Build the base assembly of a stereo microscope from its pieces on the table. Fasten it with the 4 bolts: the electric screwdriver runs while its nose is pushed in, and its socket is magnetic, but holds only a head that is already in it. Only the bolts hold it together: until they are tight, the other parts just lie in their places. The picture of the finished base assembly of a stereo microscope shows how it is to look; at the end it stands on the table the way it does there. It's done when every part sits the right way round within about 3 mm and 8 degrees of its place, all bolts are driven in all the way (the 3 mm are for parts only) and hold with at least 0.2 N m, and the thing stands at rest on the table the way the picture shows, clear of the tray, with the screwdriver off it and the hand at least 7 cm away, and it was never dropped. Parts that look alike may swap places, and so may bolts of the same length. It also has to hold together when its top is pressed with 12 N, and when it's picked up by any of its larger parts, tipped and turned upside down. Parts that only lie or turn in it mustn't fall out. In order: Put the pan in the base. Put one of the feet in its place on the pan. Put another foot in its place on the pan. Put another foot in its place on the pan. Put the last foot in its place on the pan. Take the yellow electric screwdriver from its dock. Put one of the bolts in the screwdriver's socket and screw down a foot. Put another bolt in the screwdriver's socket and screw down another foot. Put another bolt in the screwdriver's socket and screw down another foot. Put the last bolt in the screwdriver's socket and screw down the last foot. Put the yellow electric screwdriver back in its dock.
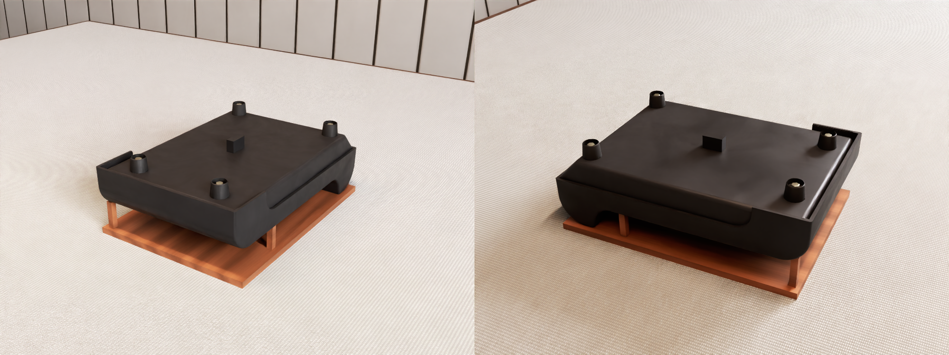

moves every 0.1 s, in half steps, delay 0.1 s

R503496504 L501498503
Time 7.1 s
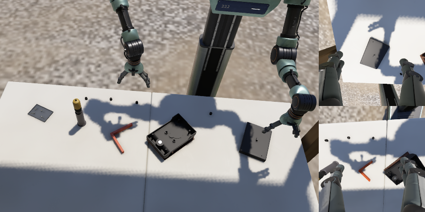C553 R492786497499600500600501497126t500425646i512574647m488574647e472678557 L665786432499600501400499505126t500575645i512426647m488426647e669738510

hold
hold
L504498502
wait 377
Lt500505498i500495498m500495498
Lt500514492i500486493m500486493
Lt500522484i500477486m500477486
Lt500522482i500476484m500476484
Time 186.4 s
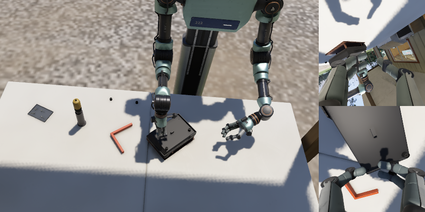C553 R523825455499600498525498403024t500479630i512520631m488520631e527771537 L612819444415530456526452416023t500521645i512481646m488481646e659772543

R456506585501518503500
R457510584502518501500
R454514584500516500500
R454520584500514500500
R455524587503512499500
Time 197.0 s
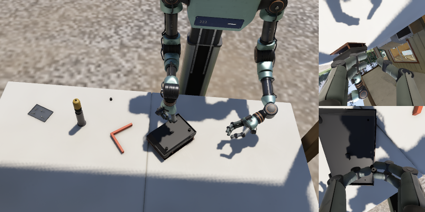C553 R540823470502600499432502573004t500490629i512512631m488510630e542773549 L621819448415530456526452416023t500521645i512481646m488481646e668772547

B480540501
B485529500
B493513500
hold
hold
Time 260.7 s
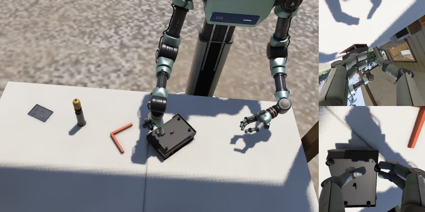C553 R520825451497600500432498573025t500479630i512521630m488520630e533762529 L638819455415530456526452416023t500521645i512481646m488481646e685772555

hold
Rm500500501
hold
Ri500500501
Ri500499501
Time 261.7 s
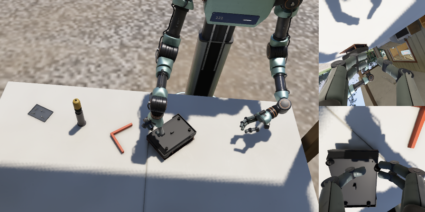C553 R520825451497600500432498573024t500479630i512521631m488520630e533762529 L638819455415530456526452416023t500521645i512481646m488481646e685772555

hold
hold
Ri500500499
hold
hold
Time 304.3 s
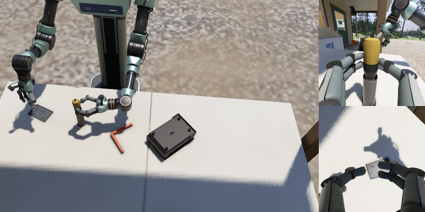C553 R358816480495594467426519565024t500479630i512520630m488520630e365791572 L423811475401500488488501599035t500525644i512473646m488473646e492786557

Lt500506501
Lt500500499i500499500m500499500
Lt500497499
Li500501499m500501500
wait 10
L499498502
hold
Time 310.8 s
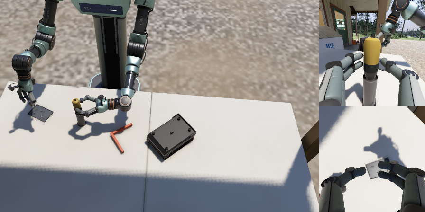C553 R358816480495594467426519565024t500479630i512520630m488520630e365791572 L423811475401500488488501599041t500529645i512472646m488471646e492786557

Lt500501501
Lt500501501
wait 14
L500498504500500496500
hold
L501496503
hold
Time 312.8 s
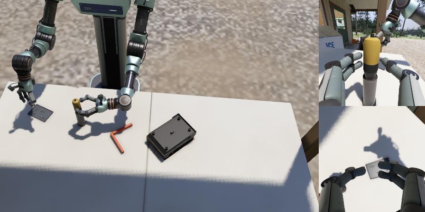C553 R358816480495594467426519565024t500479630i512520630m488520630e365791572 L423811475401502488488501599043t500531646i512470646m488471646e492786558

hold
L501498503
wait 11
Lt500495499i500503500m500503500
Lt500489497i500508499m500508499
Lt500483495i500512497m500513497
Lt500486496i500511498
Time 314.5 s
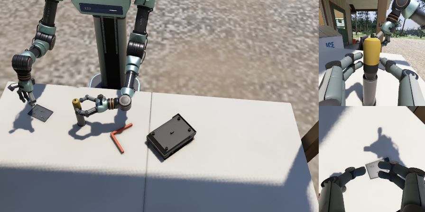C553 R358816480495594467426519565024t500479630i512520630m488520630e365791572 L423811475401502488488501599034t500525644i512474646m488474646e492786558

Lt500481493i500515496m500517495
Lt500478491i500517495m500519494
Lt500477491i500519495m500520494
Lt500477491m500520494
hold
Li500519494
hold
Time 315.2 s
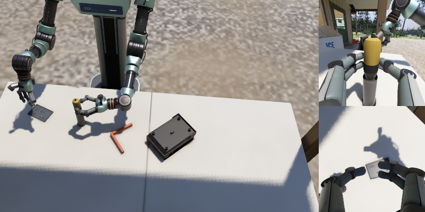C553 R358816480495594467426519565024t500479630i512520630m488520630e365791572 L423811475401502488488501599030t500523644i512476646m488475646e492786558

hold
hold
hold
hold
hold
hold
hold
hold
hold
hold
hold
hold
hold
hold
hold
hold
hold
hold
hold
hold
hold
hold
hold
hold
hold
hold
hold
hold
hold
hold
hold
hold
hold
hold
hold
Li500520493
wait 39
R501498503501494503500 L503492504
R503500504503488504500i500499500m500499500 L503484504
R505502503503476508500 L502468505t500478492m500521493
R505504503504464511500t500501499 L500450504m500520493
R507506504506452514500t500502499i500499500m500499500 L500438504
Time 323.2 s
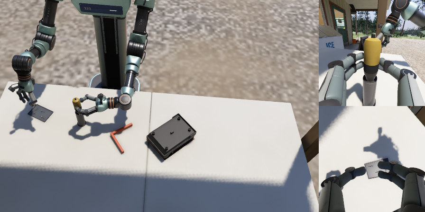C553 R359817480495595468417514554024t500479630i512520630m488520630e365791572 L423807475401502488488501599030t500524644i512476646m488476646e491788560

R505508503507444517500t500504498i500497499m500497499 L500432504t500477491
R506510501507440517500t500506497i500496498m500496498 L500430504t500476491
R508510502507440517500t500504499i500497499m500497499 L500432504m500519494
R507510504507440517500t500503499i500497499m500497499 L501430503
R507510504507440517500t500498503i500501502m500501502 L501428503
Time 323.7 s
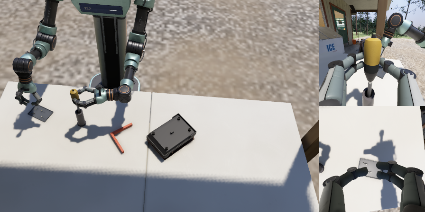C553 R360820480496596473400497504015t500484627i512516629m488516629e367791571 L422790476401503488488501599030t500524645i512476646m488476646e490789562

R507510504507440517500t500497502 L512438512499496502500
R508510506508440515500 L525454526499492502500
R508510506506438514500t500499500 L539472539500488500500
R509508504506438514500i500499500m500499500 L546482547499486502500
R507510504507440512500t500501500 L550490549499484502500
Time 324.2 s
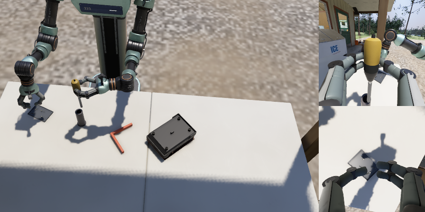C553 R361823480496597477412486454018t500482629i512517631m488517631e369791570 L427778480402503482482501598030t500524645i512476646m488476646e491793569

R507510504507440512500 L550492549499486502500
R508510502507438512500m500499500 L550494552501486503500
R508508502507438512500t500501500i500499500m500499500 L549494551501484503500
R507508504506440510500t500502499i500498499m500498499 L545494549500484500500
R507510504506438510500t500504498i500497498m500497498 L546494547500484500500
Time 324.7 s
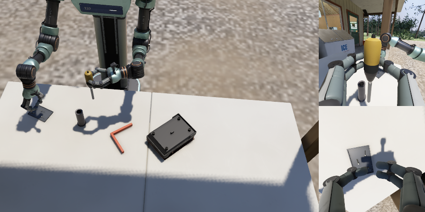C553 R364827481497598482459482410016t500483629i512516631m488516631e371790568 L442776494406502466466500594030t500524645i512476646m488476646e500802591

R505510503506438510500t500505498i500496498m500496498 L549494546499484502500
R505510503506438510500t500503499i500497499m500497499 L550494549501486503500
R507510504507440508500t500503499i500497499m500497499 L550496549501486503500
R507508504505440507500t500498502i500501502m500501502 L548496548499484502500
R505508503505438507500 L546498547500484500500
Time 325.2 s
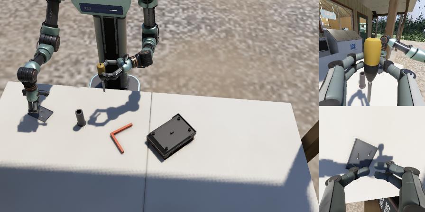C553 R365830481497599487511487401007t500487628i512512629m488512629e372789567 L454776505411502454454499589030t500524645i512476646m488476646e514803606

R505510504505438507500t500498502 L544498546500484500500
R505510503505436507500 L542498545499486502500
R505510503506438505500 L538496541499488502500
R506510501505438504500t500501500i500499500m500499500 L526496528500490500500t500476490
R506510501505436504500i500499500 L514494518500494500500
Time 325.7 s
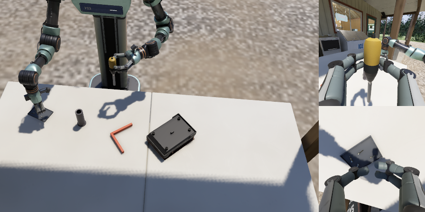C553 R367833481498600491569495427010t500486629i512513631m488513631e374788565 L467776517419502441441499581030t500524645i512476646m488476646e539793626

R505510503505436504500 L505494509i500519494
R505510503505438503500t500501500i500499500m500499500
R505512503505438503500
R505510503505438503500t500501500i500499500m500499500
R507510504504438502500t500502499i500498499m500498499
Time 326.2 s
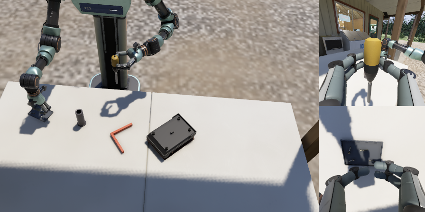C553 R369837482498600495598501479008t500487629i512512631m488512631e375787563 L468775518420501440440499580030t500523645i512476646m488476646e541791627

R507508504504438502500t500503498i500497498m500497498
R505508503504442502500t500504497i500496498m500496498
R505506503504450500500t500500501i500500501m500500501
R504504502503464499500
R501504503502478501500
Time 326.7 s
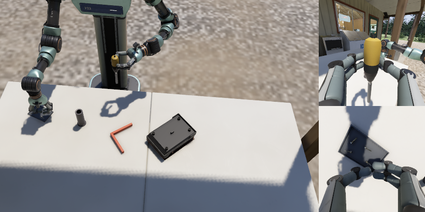C553 R370840482499600498596501527001t500490627i512509629m488509629e376787562 L468775518420501440440499580030t500523645i512476646m488476646e541791627

R501502503500488500500
R501498503500496500500
hold
hold
R499498502
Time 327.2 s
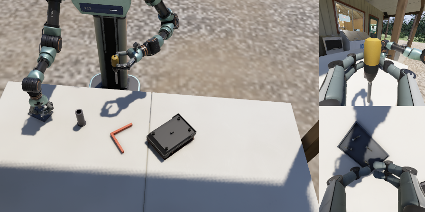C553 R371840482499600499593501538005t500489630i512510631m488510631e377786562 L468775518420501440440499580030t500523645i512476646m488476646e541791627

hold
hold
hold
hold
hold
hold
hold
hold
hold
hold
hold
hold
hold
hold
hold
hold
hold
hold
hold
hold
hold
hold
hold
hold
hold
hold
hold
hold
Li500518494
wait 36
Lt500476489m500518494
hold
hold
Lt500476490
Lm500519494
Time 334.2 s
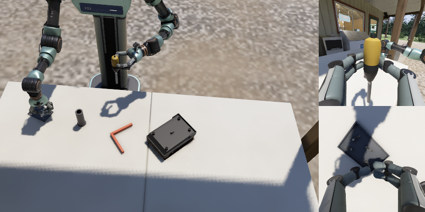C553 R371840482499600499593501538005t500489630i512510631m488510631e377786562 L468775518420501440440499580030t500523644i512476646m488476646e541791627

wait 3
R497500505
R495504511500502500500
R491508518500504500500
R490514524498506499500
R489518526498508499500
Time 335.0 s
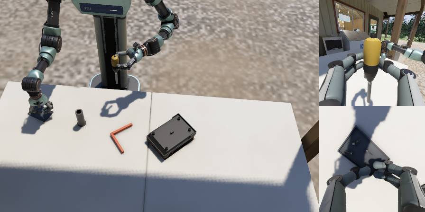C553 R369842484499600499593501536005t500489630i512510631m488510631e376788563 L468775518420501440440499580030t500523644i512476646m488476646e541791627

R489520522500506500500
R492518516500504500500
R496514509
R497512505
R499508502
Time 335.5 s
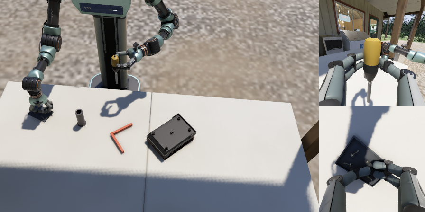C553 R367847488499600499595501532005t500489630i512510631m488510631e374791568 L468775518420501440440499580030t500523644i512476646m488476646e541791627

R499504502
hold
R501500503
hold
hold
hold
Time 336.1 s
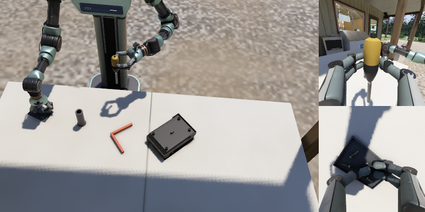C553 R367848488499600499595501532005t500489630i512510631m488510631e374791568 L468775518420501440440499580030t500523644i512476646m488476646e541791627

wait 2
R501500503502500501500
R501502503
hold
R500500500
R500502500
hold
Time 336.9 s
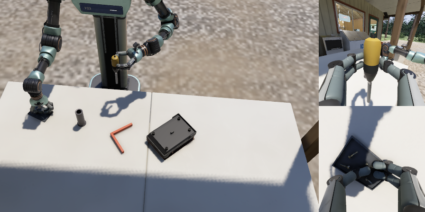C553 R368849488499600500595501532005t500489630i512510631m488510631e375790568 L468775518420501440440499580030t500523644i512476646m488476646e541791627

R499502502
R499504502
R499498502
hold
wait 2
Ri500501500
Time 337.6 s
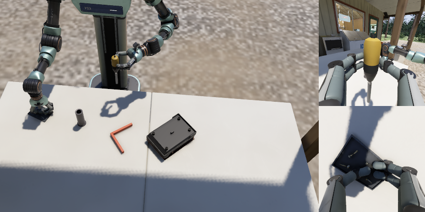C553 R368849488499600500595501532004t500489630i512510630m488510631e375790568 L468775518420501440440499580030t500523644i512476646m488476646e541791627

hold
Rt500501500i500500501m500499500
Rt500505500i500496500m500495500
R499500502
R499502502t500505500i500495500m500495500
Rt500501499i500499499m500498499
Rt500506495i500494496m500494496
Rt500512491i500490494m500490494
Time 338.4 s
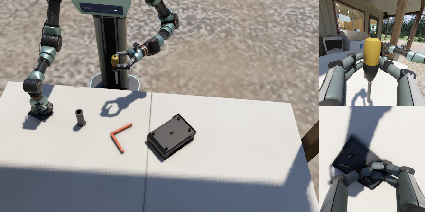C553 R368849488499600500595501532000t500494629i512506630m488505631e375790568 L468775518420501440440499580030t500523644i512476646m488476646e541791627

Rt500514490i500488493m500488493
Rt500511493i500490495m500491495
Rt500511492i500489494m500492495
Rm500492495
Rt500512491i500488494m500491495
Rm500492495
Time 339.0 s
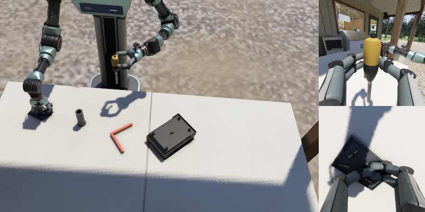C553 R368849488499600500595501532000t500497628i512505629m488501628e375790567 L468775518420501440440499580030t500523644i512476646m488476646e541791627

R499496502t500510493i500490495m500493496
R499492502t500507495i500492496m500495497
R499488502t500506496i500493497m500496498
R499486502i500494497m500497498
Rt500506496
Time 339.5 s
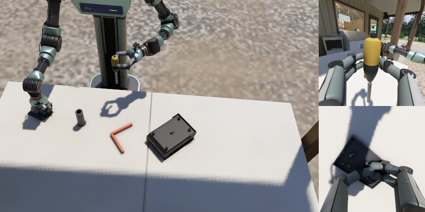C553 R368848488499600500595501532000t500496629i512504630m488502629e374790568 L468775518420501440440499580030t500523644i512476646m488476646e541791627

Rt500505497i500495498m500497498
hold
hold
Rt500504497i500496498m500497498 Li500519493
Rm500498499
hold
hold
Rm500497498
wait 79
R499492502
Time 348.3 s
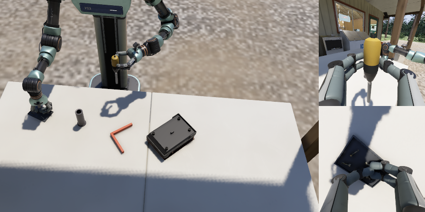C553 R368847488499600500595501532000t500496629i512504630m488502630e374790568 L468775518420501440440499580030t500523644i512476646m488476646e541791627

R499482502 L500500504496502500500
R507470499499506497500 L499502506492504498500
R527456495498518490500 L497506510488508497500t500477490
R546446492499528484500 L497510512482512496500
R562440488501538480500 L496512513476516495500
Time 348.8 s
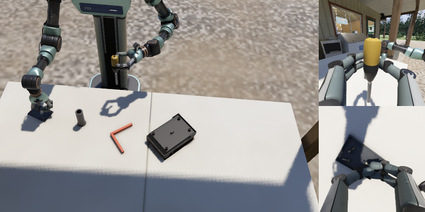C553 R372840487504600499597497523000t500496629i512504630m488502630e375790567 L467777520417499444444506583030t500523644i512476646m488476646e541791627

R573436487504542478500 L497516514471518495500
R580436488508544475500 L497520516466520492500
R580434490511546474500 L496522518461522492500
R581438493512546475500 L494520517461524492500
R581442493515546474500 L494520517460526491500
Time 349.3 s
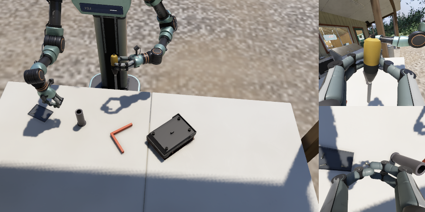C553 R393823484525597499595476482000t500496629i512504630m488502630e380787562 L466782524408489462460534585030t500523644i512476646m488476646e539793624

R582454491520546472500 L494520517461524490500
R583464490525546472500 L492522516461524490500
R586476493528546471500 L491522518460524491500
R590490493529546472500 L491522518460526491500
R588504492533542474500 L491520518462524490500
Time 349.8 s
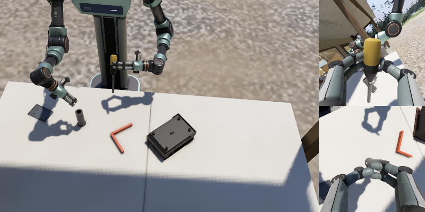C553 R417814481549587503569464438000t500496629i512504630m488502630e388783557 L464789528401488489483567572030t500523644i512476646m488476646e533797615

R588512492535540475500 L491520518462524490500
R587518496536542476500 L491522518462524490500
R582520500537540478500 L493520519462524490500
R571516501533534483500 L494516517466520492500
R555512502527526486500 L496512513472516493500t500476490
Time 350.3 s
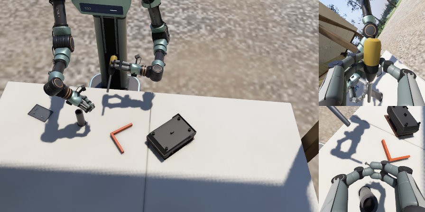C553 R441818479568572508533480408000t500496629i512504630m488502630e395780555 L463795533401496514503589546030t500523644i512476646m488476646e527800605

R537508502518516491500 L497508512482512496500
R519502503512508495500 L496504507490506497500
L497500505
R499498502500502500500
R498498504
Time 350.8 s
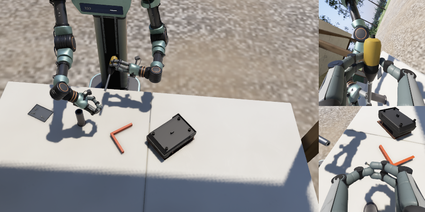C553 R449819479574567510521491403000t500496629i512504630m488502630e398778553 L462798535402501521509594534030t500523644i512476646m488476646e525801602

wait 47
Li500518494
hold
hold
hold
hold
hold
hold
hold
hold
hold
hold
hold
hold
hold
hold
hold
hold
hold
R499498502499500497500 L497498501
L494498495501498503500
R498500504498502495500 L486500487503492504500
